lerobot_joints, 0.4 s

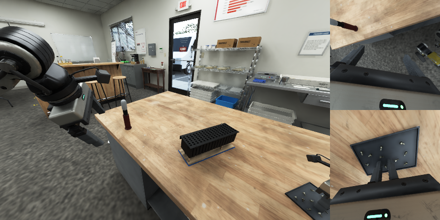R joints 88 68 -108 81 -88 72 -17, 441 -455 15, -3 -1 -100, 50 -87 -1, 17. L joints 98 77 -61 134 -83 102 -2, 347 281 289, 42 0 -91, -78 -51 -36, 108. Torso joints 335. Base. Camera 128 23 478, 87 22 -45, 24 -97 0
{"right_j1.pos": 88.5, "right_j2.pos": 68.3, "right_j3.pos": -108.4, "right_j4.pos": 81.1, "right_j5.pos": -88.0, "right_j6.pos": 72.2, "right_j7.pos": -17.2, "right_grip.pos": 15, "left_j1.pos": 98.4, "left_j2.pos": 76.6, "left_j3.pos": -60.7, "left_j4.pos": 134.4, "left_j5.pos": -83.2, "left_j6.pos": 101.9, "left_j7.pos": -1.6, "left_grip.pos": 98, "t1.pos": 335.3, "forward.pos": 0.0, "left.pos": 0.0, "turn_left.pos": 0.0}

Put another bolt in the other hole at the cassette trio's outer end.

{"right_j1.pos": 88.3, "right_j2.pos": 68.2, "right_j3.pos": -108.5, "right_j4.pos": 81.0, "right_j5.pos": -87.9, "right_j6.pos": 72.0, "right_j7.pos": -17.2, "right_grip.pos": 0, "left_j1.pos": 98.4, "left_j2.pos": 76.5, "left_j3.pos": -60.7, "left_j4.pos": 134.3, "left_j5.pos": -83.3, "left_j6.pos": 102.0, "left_j7.pos": -1.6, "left_grip.pos": 98, "t1.pos": 335.1, "forward.pos": 0.0, "left.pos": 0.0, "turn_left.pos": 0.0}
